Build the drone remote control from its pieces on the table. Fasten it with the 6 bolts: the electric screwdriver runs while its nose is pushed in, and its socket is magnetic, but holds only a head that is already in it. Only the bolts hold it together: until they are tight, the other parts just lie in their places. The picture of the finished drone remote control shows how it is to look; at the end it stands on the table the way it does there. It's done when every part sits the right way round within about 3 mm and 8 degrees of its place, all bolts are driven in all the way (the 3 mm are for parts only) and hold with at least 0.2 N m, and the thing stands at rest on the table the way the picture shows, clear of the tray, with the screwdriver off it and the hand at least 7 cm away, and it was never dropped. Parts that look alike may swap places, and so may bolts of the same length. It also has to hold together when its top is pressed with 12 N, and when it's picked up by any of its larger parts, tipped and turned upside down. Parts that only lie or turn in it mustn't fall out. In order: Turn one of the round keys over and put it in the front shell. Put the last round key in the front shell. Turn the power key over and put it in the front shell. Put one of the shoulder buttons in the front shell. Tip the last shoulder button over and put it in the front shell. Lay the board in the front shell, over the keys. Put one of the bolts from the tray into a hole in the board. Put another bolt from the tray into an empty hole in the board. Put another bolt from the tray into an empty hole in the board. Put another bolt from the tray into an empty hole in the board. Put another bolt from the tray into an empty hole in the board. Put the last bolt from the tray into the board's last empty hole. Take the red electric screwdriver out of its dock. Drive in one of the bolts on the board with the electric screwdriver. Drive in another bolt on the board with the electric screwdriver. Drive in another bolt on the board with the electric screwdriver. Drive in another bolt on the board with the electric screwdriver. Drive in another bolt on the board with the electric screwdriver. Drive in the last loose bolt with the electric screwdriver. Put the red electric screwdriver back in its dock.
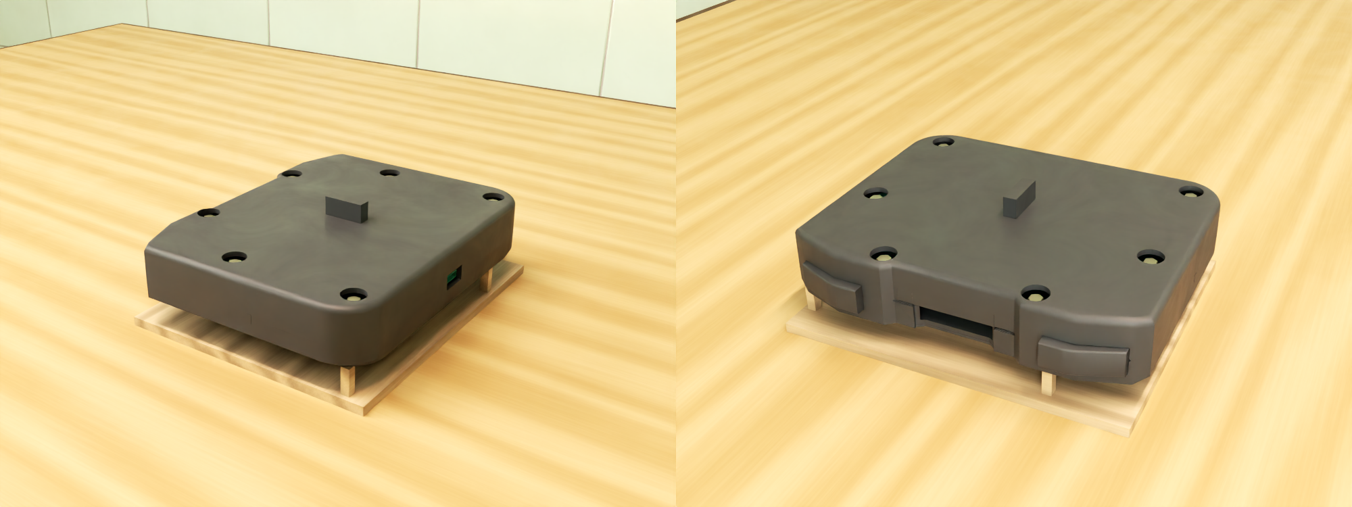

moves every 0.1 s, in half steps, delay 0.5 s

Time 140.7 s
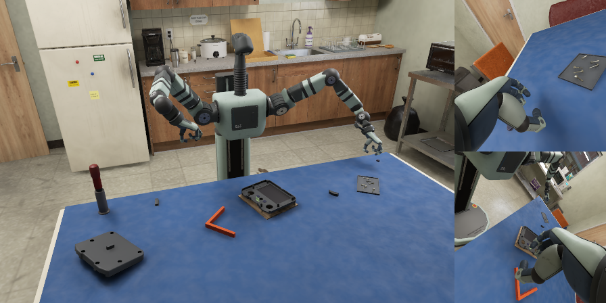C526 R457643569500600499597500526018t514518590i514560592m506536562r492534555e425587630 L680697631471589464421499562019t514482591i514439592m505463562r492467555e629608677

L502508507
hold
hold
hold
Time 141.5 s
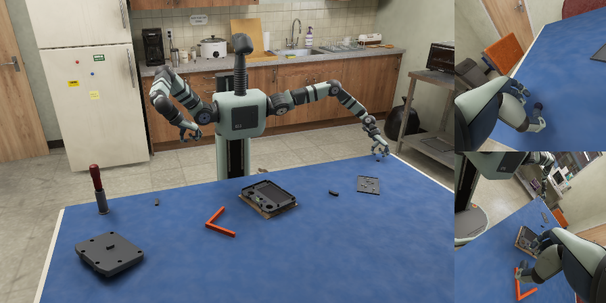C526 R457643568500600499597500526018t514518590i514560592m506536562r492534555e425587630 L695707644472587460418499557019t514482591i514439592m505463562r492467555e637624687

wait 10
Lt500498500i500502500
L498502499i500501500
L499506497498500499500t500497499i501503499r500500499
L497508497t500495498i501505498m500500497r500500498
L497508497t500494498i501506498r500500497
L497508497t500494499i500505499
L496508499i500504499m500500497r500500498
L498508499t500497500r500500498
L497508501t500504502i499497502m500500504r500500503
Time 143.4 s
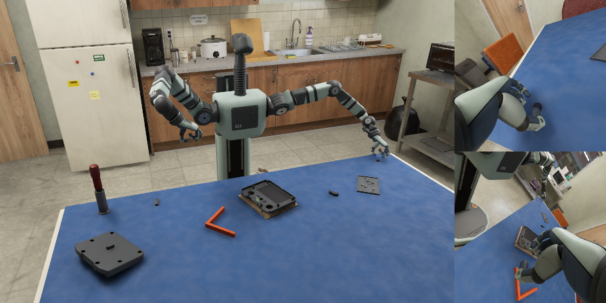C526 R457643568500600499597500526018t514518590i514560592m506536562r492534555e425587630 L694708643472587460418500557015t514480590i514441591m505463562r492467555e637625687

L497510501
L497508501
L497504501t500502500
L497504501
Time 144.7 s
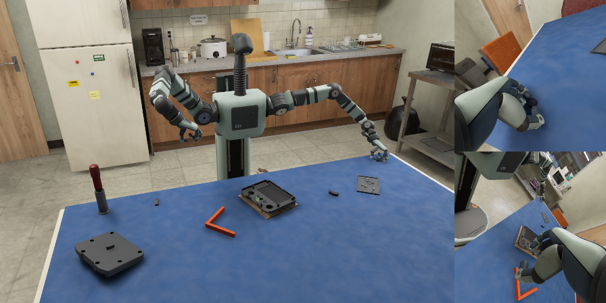C526 R457643569500600499597500526018t514518590i514560592m506536562r492534555e425587630 L694713642472587460418500557012t514478590i514444591m505463562r492467555e638629688

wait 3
Lt500496500i500504500
Lt500495500
Li500504500
Li501505500
Lt500501500i500501500
L500500500t500501499i500502499m500500499r500500499
Lt500500499m500500497r500500498
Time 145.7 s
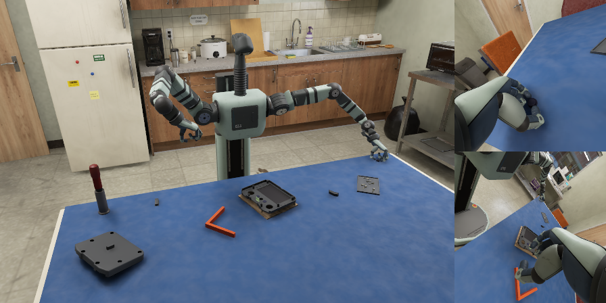C526 R457643568500600499597500526018t514518590i514560592m506536562r492534555e425587630 L694713642472587460418500557010t515477590i514445591m505463563r492467555e638628688

L497500501t500498499i500503499r500500497
Lm500500497
Lm500500497
Lr500499498
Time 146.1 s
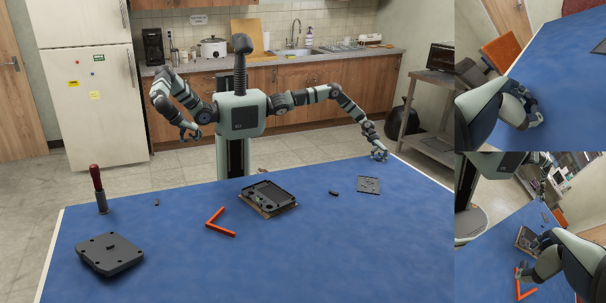C526 R457643569500600499597500526018t514518590i514560592m506536562r492534555e425587630 L694713642472587460418500557007t515475591i515447592m505463563r492467555e638628688

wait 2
L497496501501502498500
L497488501503502497500
L497482501508500494500
L498484499520500490500
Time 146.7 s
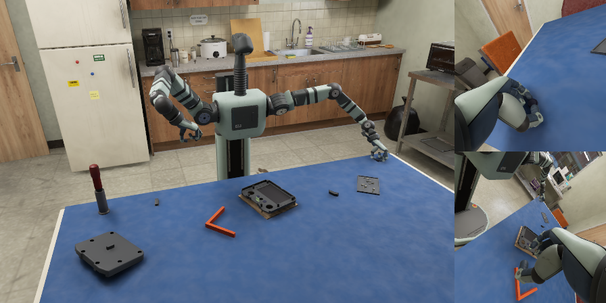C526 R457643569500600499597500526018t514518590i514560592m506536562r492534555e425587630 L694713642472587460418500557007t515475590i515448591m506463558r492466552e638628688

L498492499528500484500
L496494499533502481500
L496496501533502481500
L498496499533502481500
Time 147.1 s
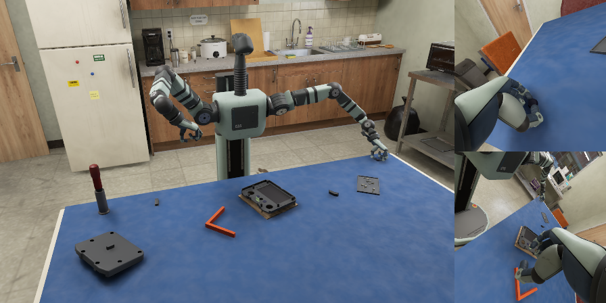C526 R457643569500600499597500526018t514518590i514560592m506536562r492534555e425587630 L694712642473588462418500558007t515475590i515448592m506463557r492465551e637627687

L498496499533500481500
L498496499533500481500
L497496501533502481500
L498496499533502481500
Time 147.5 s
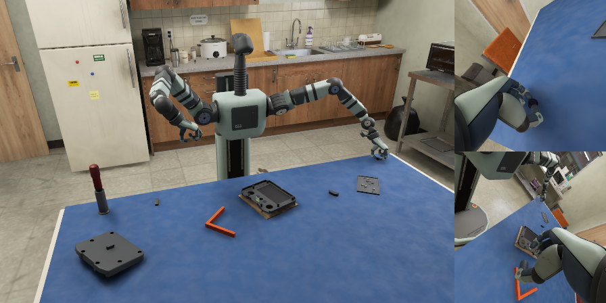C526 R457643568500600499597500526018t514518590i514560592m506536562r492534555e425587630 L694711642484597482419497558007t515475590i515448592m506463557r492465551e634618676

L498496499533500483500
L498496499533500481500
L497498501533502481500
L497498501533502481500
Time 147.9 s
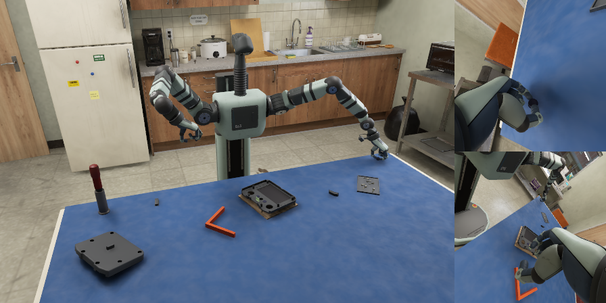C526 R457643568500600499597500526018t514518590i514560592m506536562r492534555e425587630 L695711643498600507418494557007t515475590i515448592m506463557r492465551e628613662

L497498501533500481500
L499500502533500481500
L500502500532502481500
L500502500532502481500
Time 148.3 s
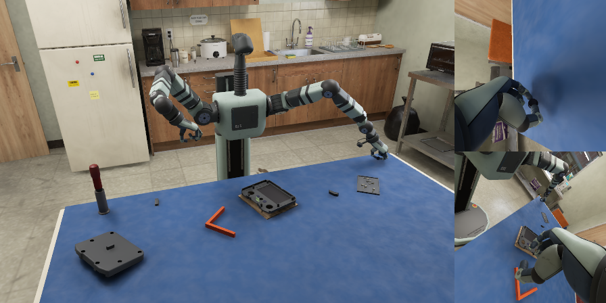C526 R457643568500600499597500526018t514518590i514560592m506536562r492534555e425587631 L695710644512594532418491556007t515475590i515448592m506463557r492465551e620613647

L499500502533500483500
L499500502533500483500
L500502500526500485500
L500504500516500490500
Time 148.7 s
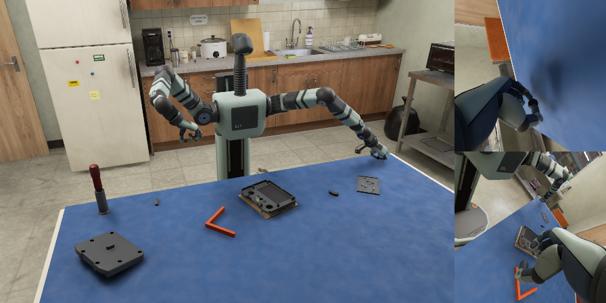C526 R457643568500600499597500526018t514518590i514560592m506536562r492534555e425587631 L695710645524580554417488554007t515475590i515448592m506463557r492465551e612619635

L498504499508502494500
hold
L499500502
hold
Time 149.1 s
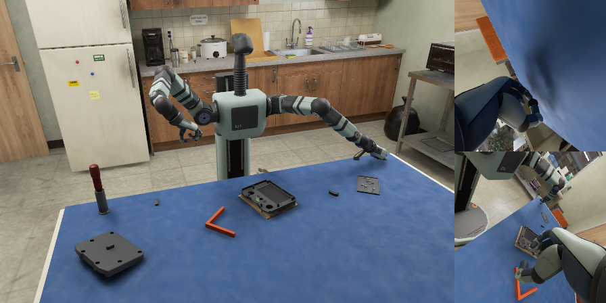C526 R457643568500600499597500526018t514518590i514560592m506536562r492534555e425587631 L696709645534561571415487552007t515475590i515448592m506463557r492465551e605629625

L499500502
hold
hold
hold
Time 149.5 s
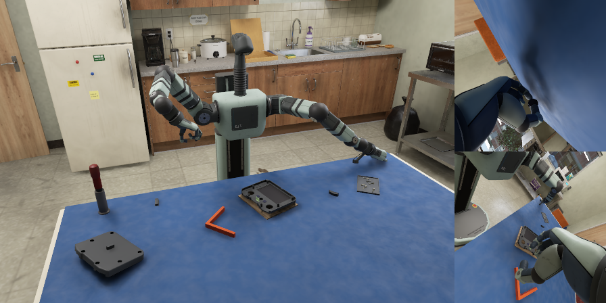C526 R457643568500600499597500526018t514518590i514560592m506536562r492534555e425587631 L696710645537556574415487552007t515475590i515448592m506463557r492465551e602634623

L500500500
L500502500
L500502500
L498502499
L498504499
hold
L501498503
hold
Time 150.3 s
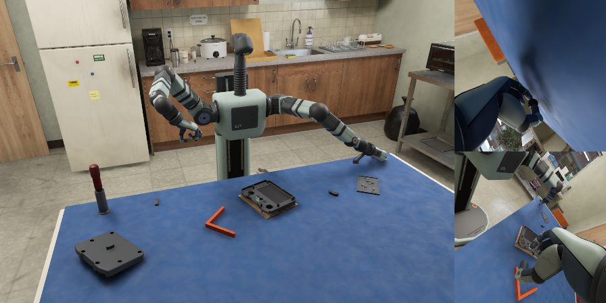C526 R457643568500600499597500526018t514518590i514560592m506536562r492534555e425587631 L696710645537556574415487552007t515475590i515448592m506463557r492465551e602634623

hold
hold
hold
hold
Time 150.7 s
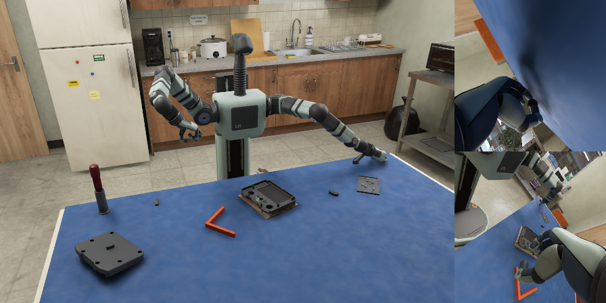C526 R457643568500600499597500526018t514518590i514560592m506536562r492534555e425587631 L695711644537556574415487552007t514475590i515448592m506463557r492465551e602635623

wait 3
L497498501
L496498501t500499500i500502499
L495498496t500499500i500501500
L494498492t500501500i500499500
L495494490
L494490492t500502500i500498500
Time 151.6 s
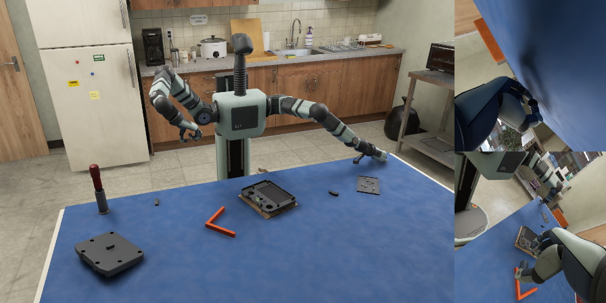C526 R457643568500600499597500526018t514518590i514560592m506536562r492534555e425587631 L696711644537556574415487552007t514475590i515448592m506463557r492465551e603635623

L494488492t499504500i499495500m500500502r500500501
L494484492t499507502i499493500m500500503r500501503
L496480494t499505500i499493500m500500504r500501504
L497478495
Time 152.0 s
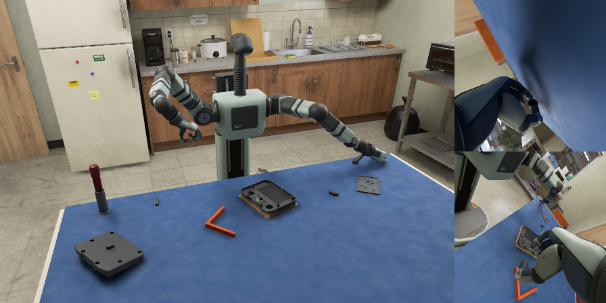C526 R457643568500600499597500526018t514518590i514560592m506536562r492534555e425587631 L695710643537556574415487552008t514476590i515448592m506463557r492465551e602634623

L499480497i500498500m500500502
L500482500
Lr500500501
hold
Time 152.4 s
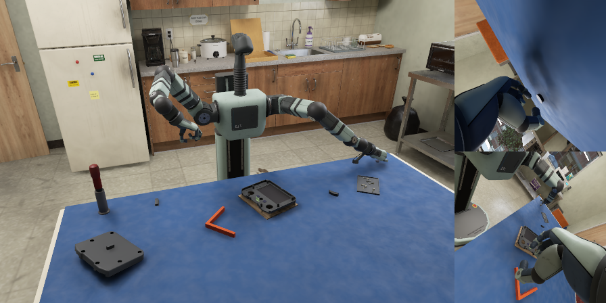C526 R457643568500600499597500526018t514518590i514560592m506536562r492534555e425587631 L694707641537556574415487552016t514481591i514442592m506463559r492466553e600633622

hold
hold
hold
hold
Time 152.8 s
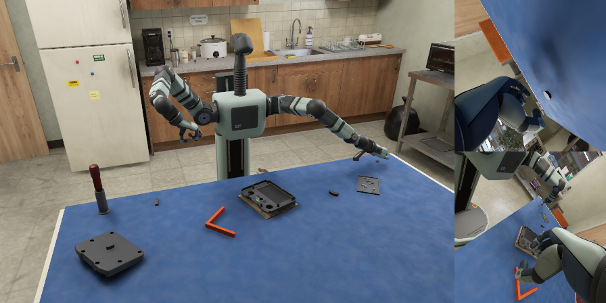C526 R457643568500600499597500526018t514518590i514560592m506536562r492534555e425587631 L693704640537556574415487552018t513482590i514439592m506463562r492466555e599630622

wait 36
L499498502495498503500
L499498502485494506500
L501498504478490510500
L503496505471490512500
L503496505467490512500
L501498504465488512500
L501498504465488512500
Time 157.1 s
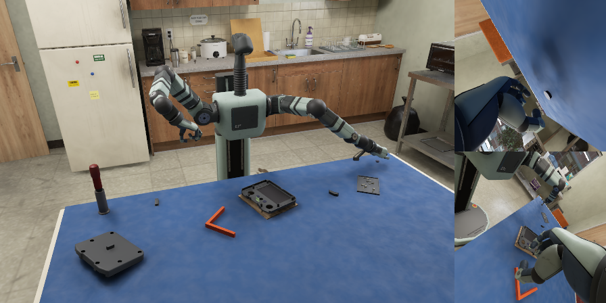C526 R457643568500600499597500526018t514518590i514560592m506536562r492534555e425587631 L693704640536557574415487551018t513482590i514439592m506463562r492467556e599629622

L502498507465488510500
L502498507466488508500
L501498509466488508500
L501498509464488507500
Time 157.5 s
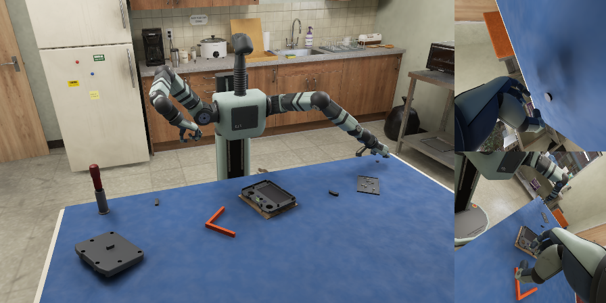C526 R457643568500600499597500526018t514518590i514560592m506536562r492534555e425587631 L694704640525574562412490547018t513482590i514439592m506463562r492467556e605620628

L502500507464488507500
L502500507465488505500
L500502506465488505500
L498502506467490504500
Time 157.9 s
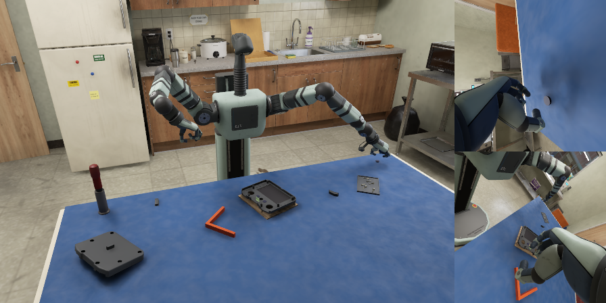C526 R457643568500600499597500526018t514518590i514560592m506536562r492534555e425587631 L694704640514589543409495541018t513482590i514439592m506463562r492467556e611613638

L498502506476492503500
L498502506485494501500
hold
L499500502
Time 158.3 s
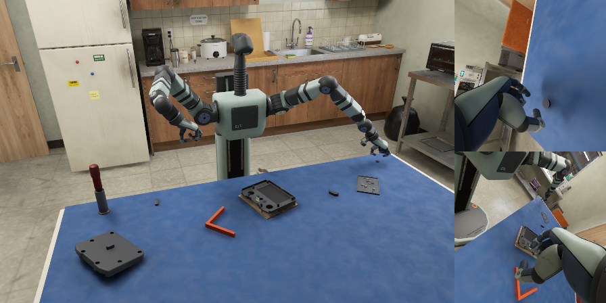C526 R457643568500600499597500526018t514518590i514560592m506536562r492534555e425587631 L694705641507598518405500532018t513482590i514439592m506463562r492467556e618608649

hold
hold
hold
L499498502
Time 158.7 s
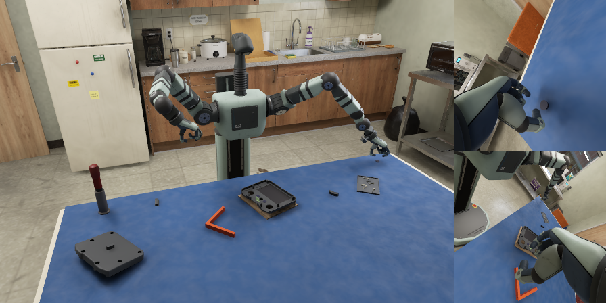C526 R457643569500600499597500526018t514518590i514560592m506536562r492534555e425587630 L694706641504600499403504526018t513482590i514439592m506463562r492467556e622606657

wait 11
L497500501
L497506501499500497500
L497510501
L499510502
L498510499
L498508499
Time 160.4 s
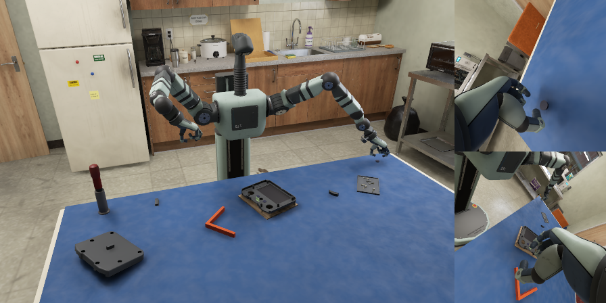C526 R457643568500600499597500526018t514518590i514560592m506536562r492534555e425587631 L694706641504600499403504526018t513482590i514439592m506463562r492467556e622606657

L498508499
L500510500
L500510500
L500510500
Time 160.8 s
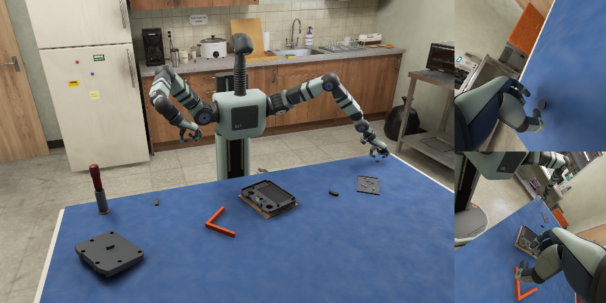C526 R457643568500600499597500526018t514518590i514560592m506536562r492534555e425587631 L694708641505600499403505526018t513482590i514439592m506463562r492467556e622608656

L497508501499500497500
L497510501
L497510501
L499508502
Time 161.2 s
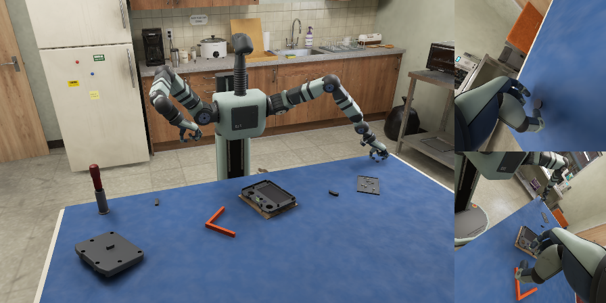C526 R457643568500600499597500526018t514518590i514560592m506536562r492534555e425587631 L693710641505600499403505526018t513482590i514439592m506463562r492467556e623609656

L499498502t501500501
hold
hold
hold
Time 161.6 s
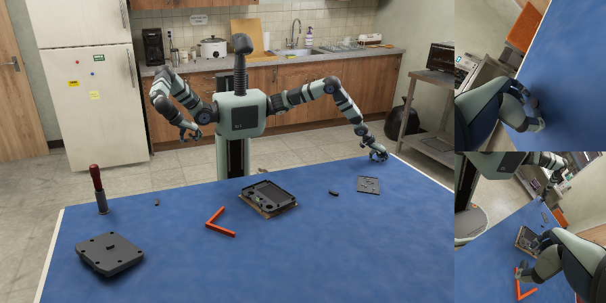C526 R457643568500600499597500526018t514518590i514560592m506536562r492534555e425587631 L693713641506600498404506526018t513482590i514439592m506463562r492467556e624611655

hold
hold
hold
hold
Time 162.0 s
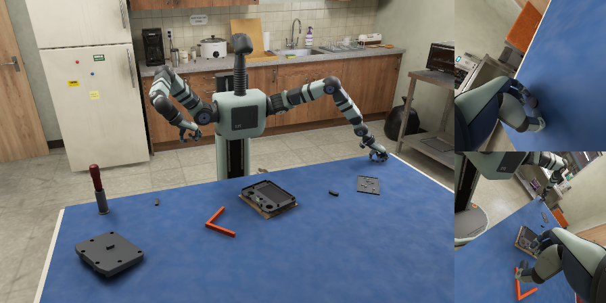C526 R457643568500600499597500526018t514518590i514560592m506536562r492534555e425587630 L693713641506600498404506526019t514482590i514439592m506463562r492467556e624611655

Lt500498500i500502500
Lt500495500i500505500
hold
Li501504500
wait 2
Lt500501499i500502499
Lt500498499i500505499m500500498r500500498
L499500502t500499499i500504499m500500497
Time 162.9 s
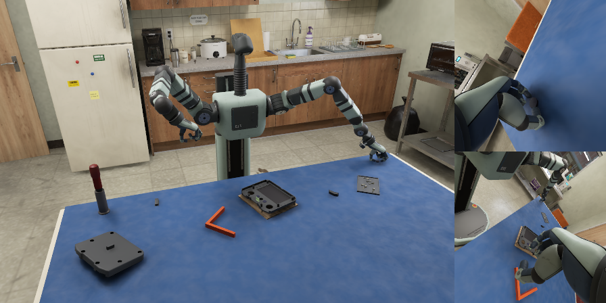C526 R457643568500600499597500526018t514518590i514560592m506536562r492534555e425587630 L693713641506600498404506526013t514478591i514443592m506463562r492467556e624611655

Lt501498499i501504499r500500497
Lt501497499i501504499m500500497
Lm500500497r500500498
L498500499t500497500r500500498
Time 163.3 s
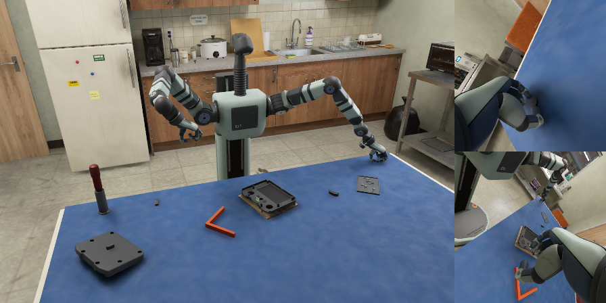C526 R457643568500600499597500526018t514518590i514560592m506536562r492534555e425587630 L693713641506600498404506526011t514477590i515445591m506463562r492467556e624611655

Li500504499m500500497r500500498
Lr500500498
Lr500499498
Lt501497499m500499499
hold
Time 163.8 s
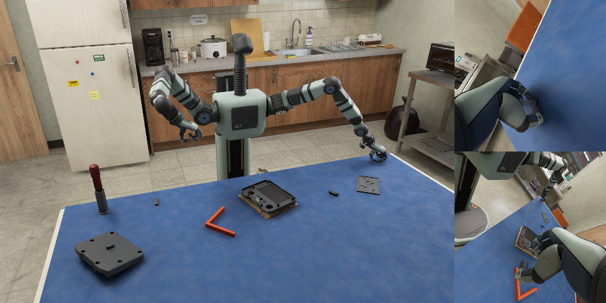C526 R457643568500600499597500526018t514518590i514560592m506536562r492534555e425587630 L694713641506600498404506526007t514475589i515449591m506463558r492466552e624611655

Lr500499499
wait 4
L499500502
L499492502
L498480499
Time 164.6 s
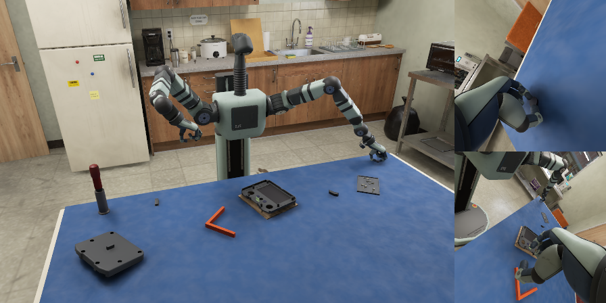C526 R457643568500600499597500526018t514518590i514560592m506536562r492534555e425587630 L693713641506600498404506526007t514475590i515449591m506462554r492465549e624611655

L498462499t500497499i500504499
L499446502t500496499
L499434502i501504499
L497430501
L497434501i501504498
L499442502
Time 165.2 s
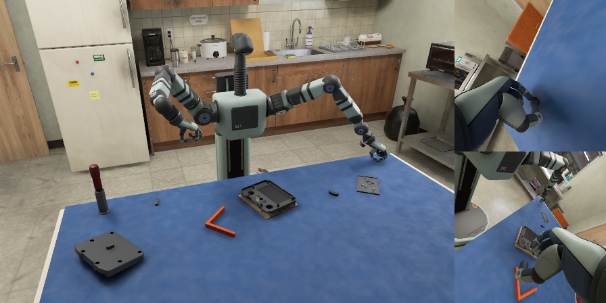C526 R457643568500600499597500525018t514518590i514560592m506536562r492534555e425587630 L693710640506600498404506526006t515475590i515450591m506462554r492465549e623610656

L499458502
L499472502
L499484502
hold
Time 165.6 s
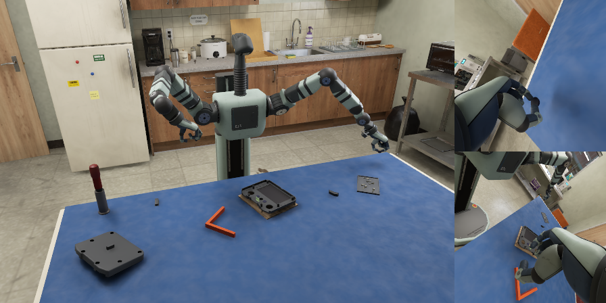C526 R457643569500600499597500526018t514518590i514560592m506536562r492534555e425587631 L693696640506600498404506526006t514474590i515450592m506462554r492465549e618601657

hold
hold
hold
hold
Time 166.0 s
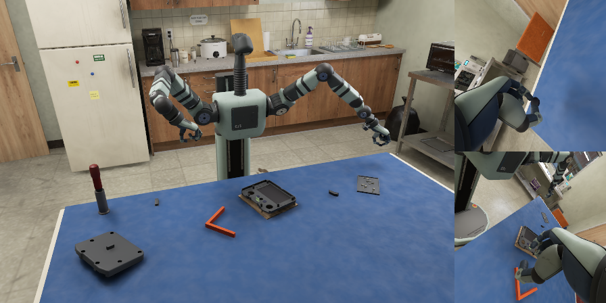C526 R457643568500600499597500526018t514518590i514560592m506536562r492534555e425587630 L693688641506600498404506526006t514474590i515450592m506462554r492465549e615596659

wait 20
B500498500
B500491500
B500478500
B500464500
B500453499
B500445499
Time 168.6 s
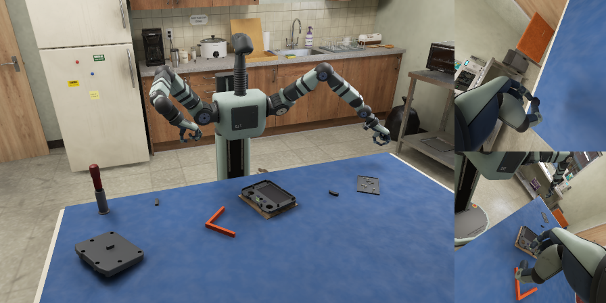C526 R457643568500600499597500526018t514518590i514560592m506536562r492534555e425587630 L693688640506600498404506526006t514474590i515450592m506462554r492465549e614595659

B500441499
B500441500
B500444500
B500450500
